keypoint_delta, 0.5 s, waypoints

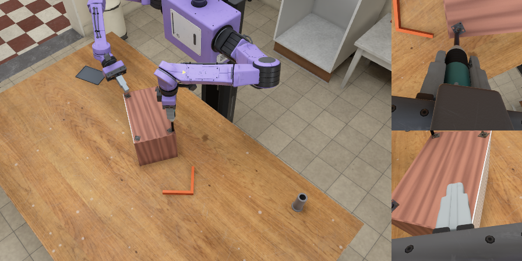R -311 1125 1042, 54 40 -74, -81 0 -59, 0. L -100 1057 855, 0 100 -1, 1 1 100, 31. Base. Camera 2122, 0 81 59, 100 0 0

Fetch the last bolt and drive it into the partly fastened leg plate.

R500500499503501503496501498 L500504499500500471500501533 B500500500
